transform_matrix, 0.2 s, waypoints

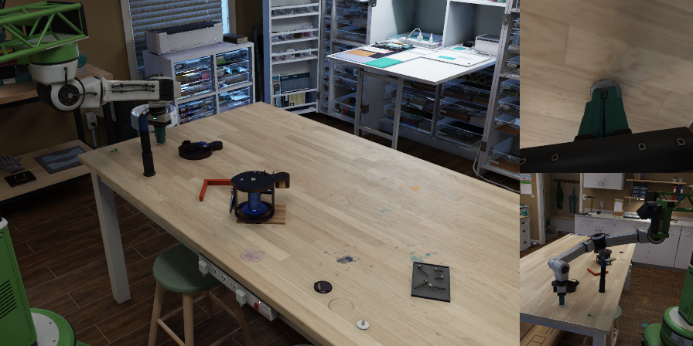R 917 107 16, 0 0 -100, -4 100 0, 7. Base. Camera -788 -1240 896, 80 41 -44, 44 -90 -2
matrix: -0.999 -0.043 -0.002 0.917 -0.043 0.999 -0.003 0.107 0.002 -0.003 -1.000 0.016; gripper: 0.007
base: 0.000 0.000 0.000

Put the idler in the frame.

matrix: -0.999 -0.035 0.000 0.917 -0.035 0.999 -0.003 0.107 0.000 -0.003 -1.000 0.022; gripper: 0.004
